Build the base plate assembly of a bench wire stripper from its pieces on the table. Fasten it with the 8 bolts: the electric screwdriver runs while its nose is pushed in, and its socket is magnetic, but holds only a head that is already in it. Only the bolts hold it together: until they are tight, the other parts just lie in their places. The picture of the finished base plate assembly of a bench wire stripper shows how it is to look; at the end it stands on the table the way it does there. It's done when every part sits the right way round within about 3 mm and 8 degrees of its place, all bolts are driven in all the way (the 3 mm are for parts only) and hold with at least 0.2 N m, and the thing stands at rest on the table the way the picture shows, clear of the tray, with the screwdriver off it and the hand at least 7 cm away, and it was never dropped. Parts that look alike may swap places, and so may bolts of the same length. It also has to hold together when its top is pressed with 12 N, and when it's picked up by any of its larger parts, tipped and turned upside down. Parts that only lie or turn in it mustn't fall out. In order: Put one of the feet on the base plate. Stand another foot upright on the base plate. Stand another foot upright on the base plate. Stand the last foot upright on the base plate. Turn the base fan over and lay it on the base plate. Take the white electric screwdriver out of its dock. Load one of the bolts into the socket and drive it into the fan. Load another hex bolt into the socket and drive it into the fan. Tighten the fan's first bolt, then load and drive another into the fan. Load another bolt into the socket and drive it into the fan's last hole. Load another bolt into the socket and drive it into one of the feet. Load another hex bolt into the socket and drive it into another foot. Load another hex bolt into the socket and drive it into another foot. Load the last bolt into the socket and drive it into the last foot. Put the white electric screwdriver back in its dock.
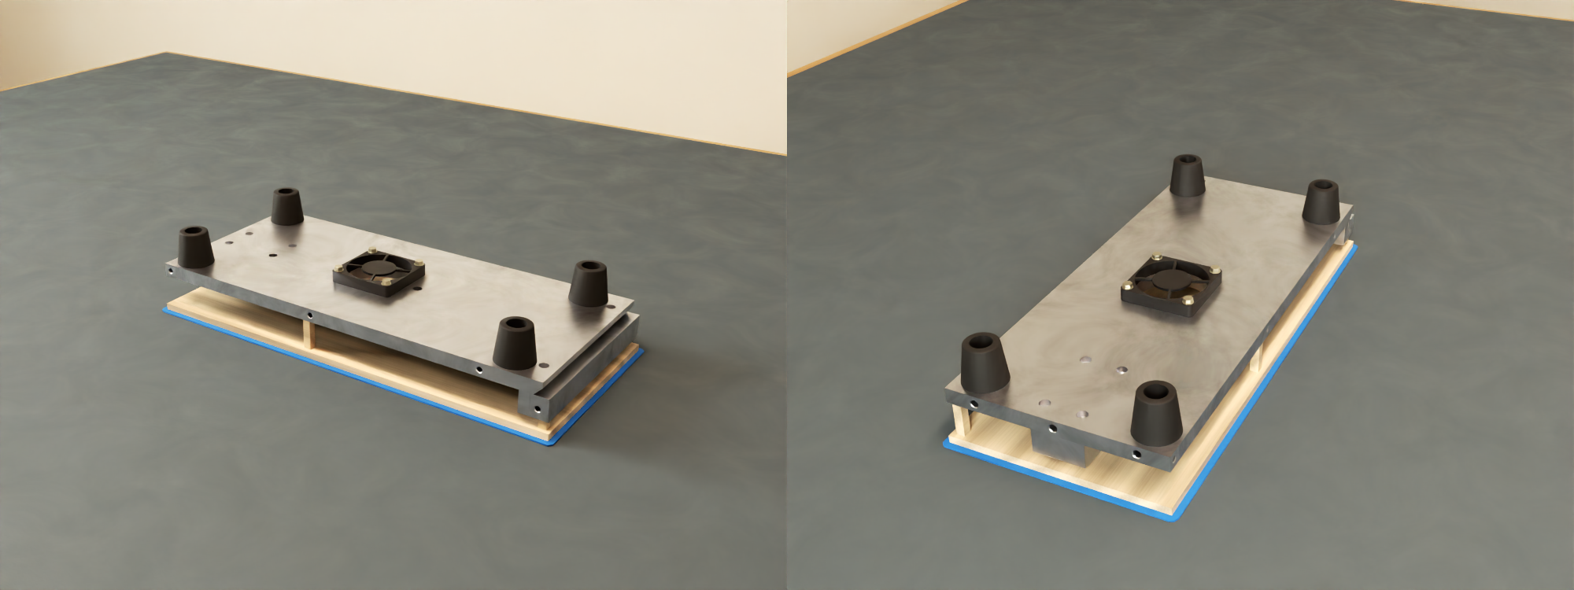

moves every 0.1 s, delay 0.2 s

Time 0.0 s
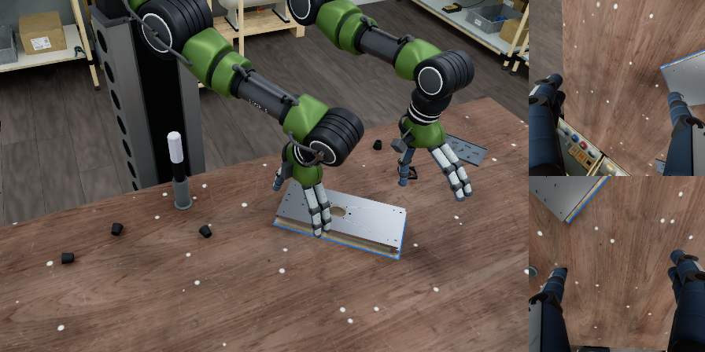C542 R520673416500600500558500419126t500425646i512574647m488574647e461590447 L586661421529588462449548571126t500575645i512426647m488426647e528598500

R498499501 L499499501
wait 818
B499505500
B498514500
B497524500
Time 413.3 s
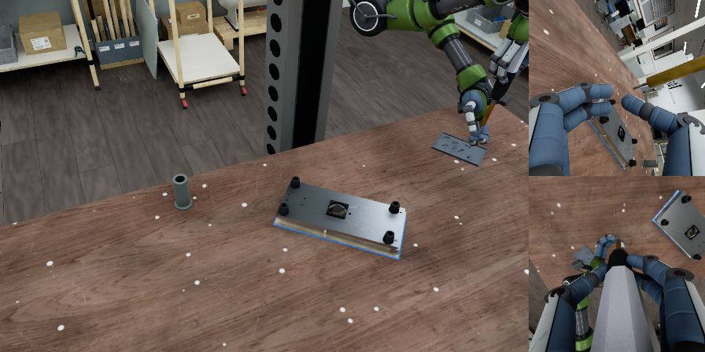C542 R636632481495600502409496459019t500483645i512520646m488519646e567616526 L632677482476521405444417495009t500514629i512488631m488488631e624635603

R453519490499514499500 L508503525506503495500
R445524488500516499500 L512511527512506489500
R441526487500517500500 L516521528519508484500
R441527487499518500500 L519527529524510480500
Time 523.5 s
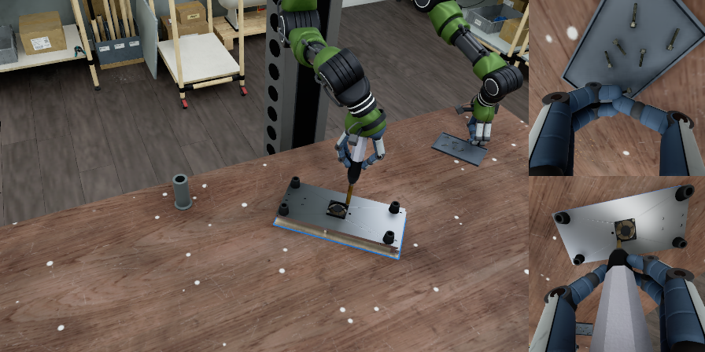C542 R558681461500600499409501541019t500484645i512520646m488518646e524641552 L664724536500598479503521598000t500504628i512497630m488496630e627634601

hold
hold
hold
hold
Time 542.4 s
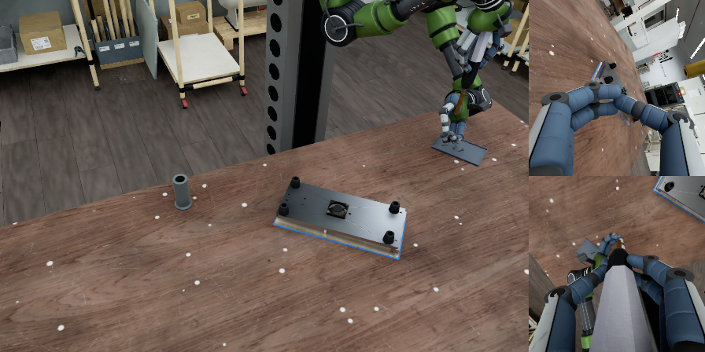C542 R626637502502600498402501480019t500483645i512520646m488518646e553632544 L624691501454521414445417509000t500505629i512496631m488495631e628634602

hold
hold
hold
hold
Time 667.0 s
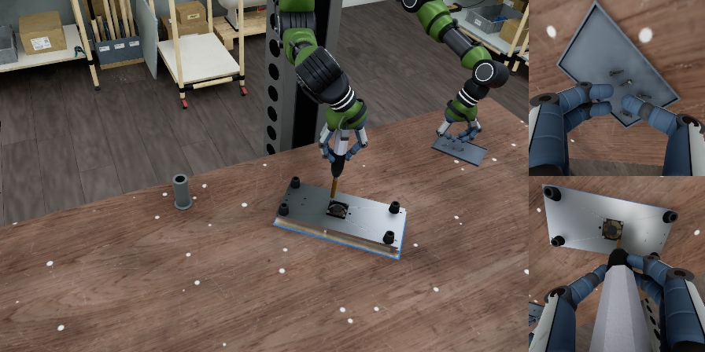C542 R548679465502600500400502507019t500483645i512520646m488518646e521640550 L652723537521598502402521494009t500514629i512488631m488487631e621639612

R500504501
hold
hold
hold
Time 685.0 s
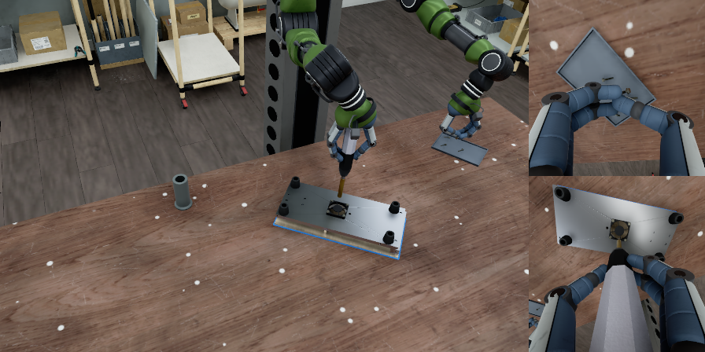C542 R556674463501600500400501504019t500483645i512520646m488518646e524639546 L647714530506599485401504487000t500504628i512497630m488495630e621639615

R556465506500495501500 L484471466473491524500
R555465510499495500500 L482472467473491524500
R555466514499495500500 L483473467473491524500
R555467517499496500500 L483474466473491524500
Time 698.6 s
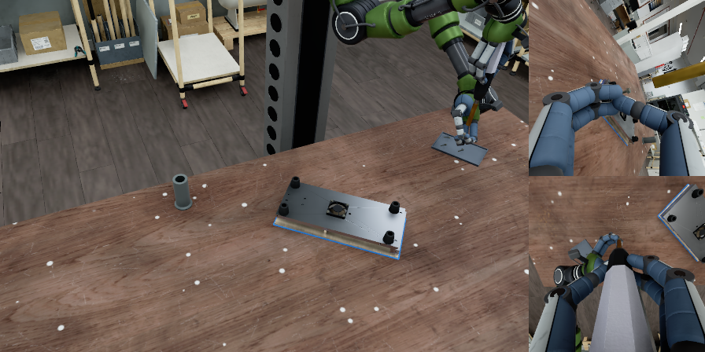C542 R630639490502600500414502449019t500483645i512520646m488518646e559626534 L628684489463521410444417504000t500504628i512497630m488496631e628633599

R498507501
R498504501500497500500
R499503501 L499498501
hold
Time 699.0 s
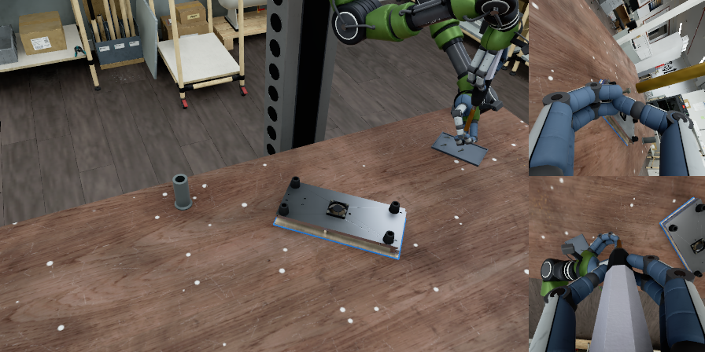C542 R629642490502600500420502440019t500483645i512520646m488518646e558626534 L628684489463521410444417504000t500504628i512497630m488496631e628633599

R499501501
hold
R499499501
hold
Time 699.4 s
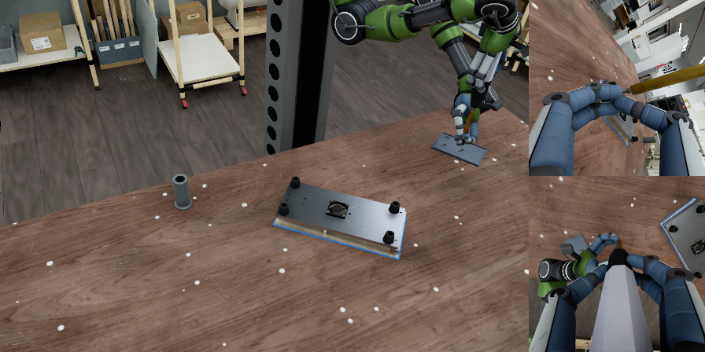C542 R629643490502600500421502439019t500483645i512520646m488518646e558626534 L628684489463521410444417504000t500504628i512497630m488496631e628633600

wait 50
R499498500
hold
hold
hold
hold
Rm500477490
hold
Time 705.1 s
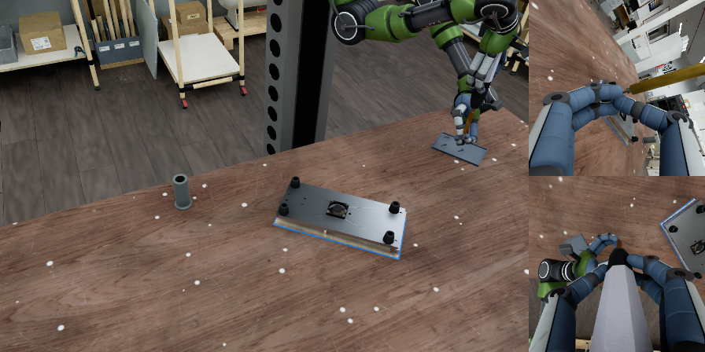C542 R629643490502600500421502439019t500483645i512520646m488518646e558626534 L628684489463521410444417504000t500504628i512497630m488496631e628633600

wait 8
R500498501
R500499501
hold
R499500501
R499500501
hold
hold
R500499501
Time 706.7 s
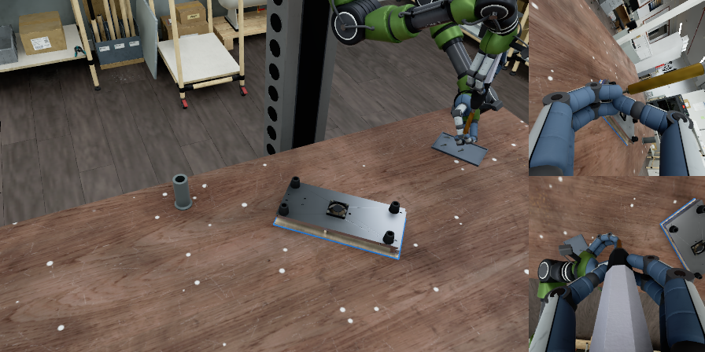C542 R629644490502600500421502439019t500483645i512520646m488518646e558626534 L628684489463521410444417504000t500504628i512497630m488496631e628633600

R500500500500498500500
R500500500500493500500
R499500501500495500500
R499499502500505500500
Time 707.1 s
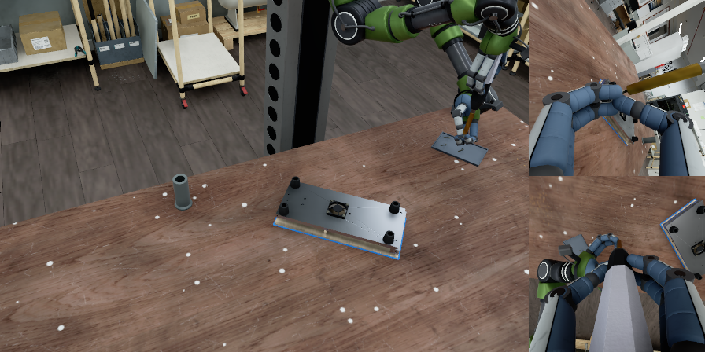C542 R630644490502600500422502437019t500483645i512520646m488518646e558626533 L628684489463521410444417504000t500504628i512497630m488496631e628633600

R499498502499509500500
R499497502499505500500 L499498502
R499496502500500500500
R499493501500498500500
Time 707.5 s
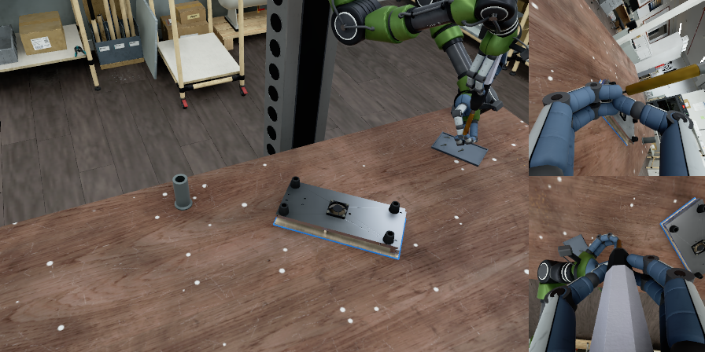C542 R629644490502600500420502441019t500483645i512520646m488518646e558626534 L628684489463521410444417504000t500504628i512497631m488496631e627633600

R499490500
R498486500
R498484501
R498483501 Lt500501501i500499500m500500499
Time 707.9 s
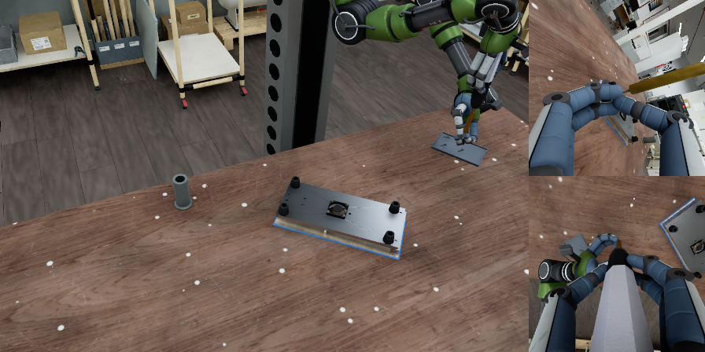C542 R629642490502600500421502439019t500483645i512520646m488518646e559625533 L628684489463521410444417504000t500504628i512497630m488496631e627633600

R499486501 L499499501
R499491501
hold
hold
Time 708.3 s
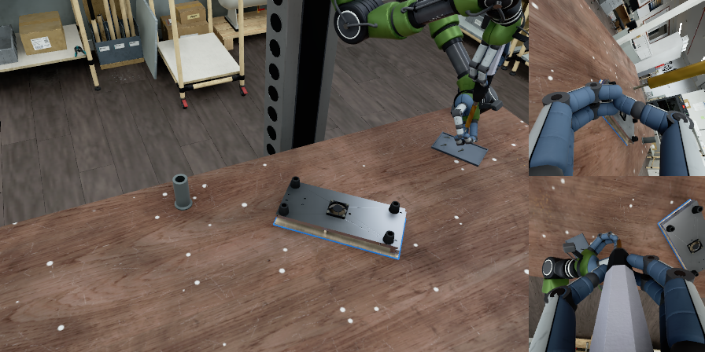C542 R629638490502600500421502439019t500483645i512520646m488518646e560624532 L628684489463521410444417504000t500505629i512497630m488495631e628633600

hold
hold
hold
hold
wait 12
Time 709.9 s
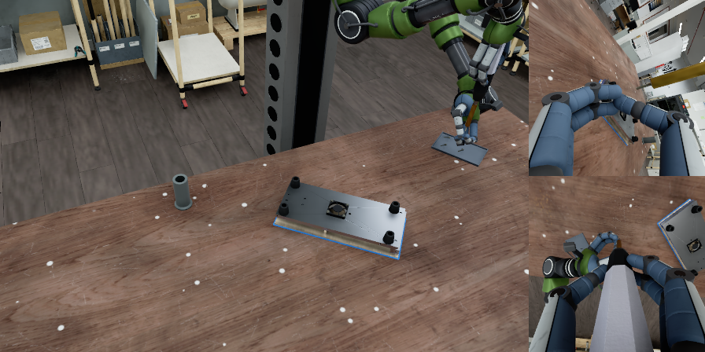C542 R629638490502600500421502439019t500483645i512520646m488518646e560624532 L628684489463521410444417504000t500505629i512496630m488495631e628633600

hold
hold
hold
hold
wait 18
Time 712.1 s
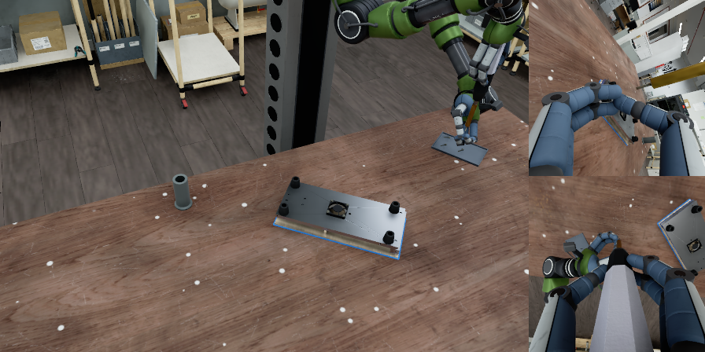C542 R629638490502600500421502439019t500483645i512520646m488518646e560624532 L628684489463521410444417504000t500505629i512496630m488495631e628633600

hold
hold
hold
hold
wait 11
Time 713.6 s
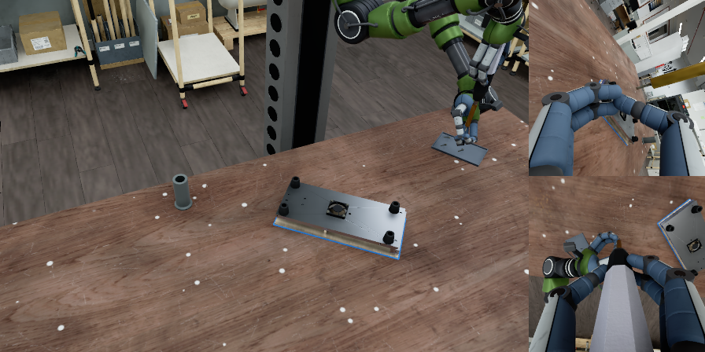C542 R629638490502600500421502439019t500483645i512520646m488518646e560624532 L628684489463521410444417504000t500505629i512496630m488495631e628633600

hold
hold
hold
hold
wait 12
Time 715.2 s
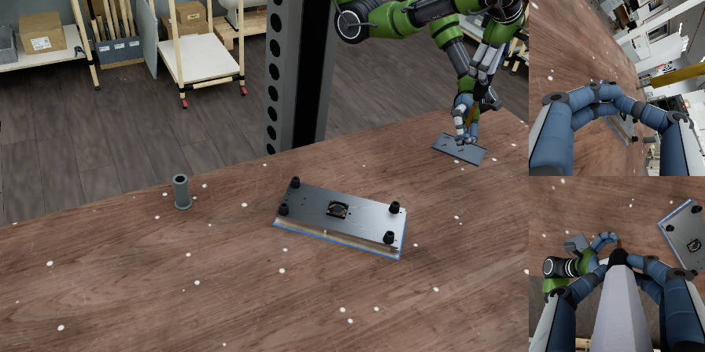C542 R629638490502600500421502439019t500483645i512520646m488518646e560624532 L628684489463521410444417504000t500505629i512496630m488495631e628633600

hold
hold
hold
hold
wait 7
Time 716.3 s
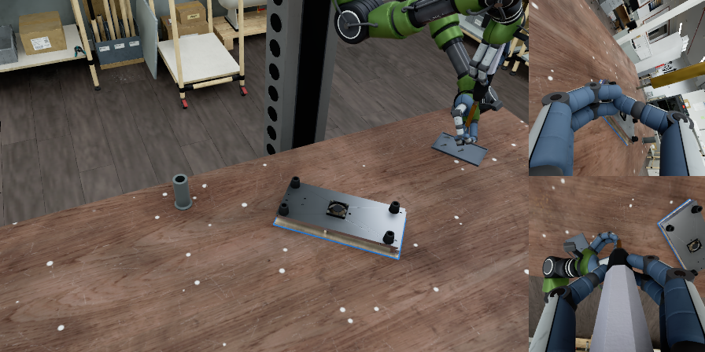C542 R629638490502600500421502439019t500483645i512520646m488518646e560624532 L628684489463521410444417504000t500505629i512496630m488495631e628633600

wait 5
Lt500504500i500496500m500498500
Lt500507500i500493500m500494500
Lt500508500i500492500m500493499
Lm500494500
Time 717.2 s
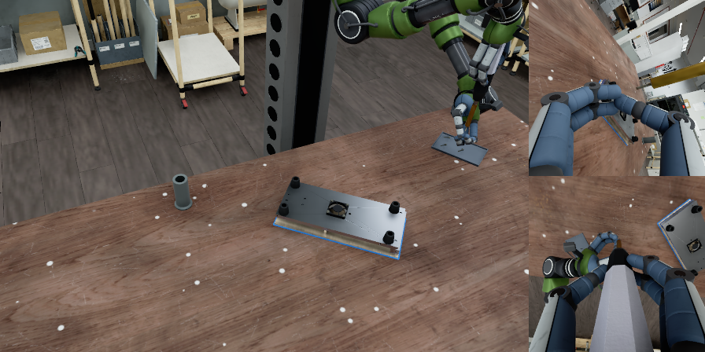C542 R629638490502600500421502439019t500483645i512520646m488518646e560624532 L628684489463521410444417504000t500508629i512493630m488493631e628633600

hold
hold
hold
R495500499500502500500 L501498505
R487503493500506500500 L504496512
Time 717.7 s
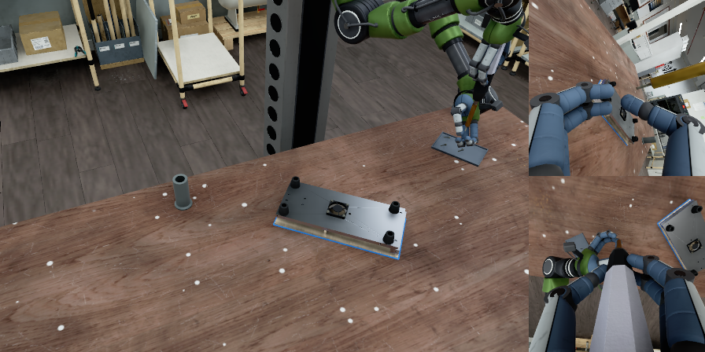C542 R629638490502600500421502439019t500483645i512520646m488518646e560624532 L628684489463521410444417504008t500513629i512488630m488488631e628633600

R477510486500511500500 L506496519499500496500
R466519478500517500500 L507499521497501490500
R459526473500520500500 L507502519495501481500
R454530471500522500500 L507506516493502473500
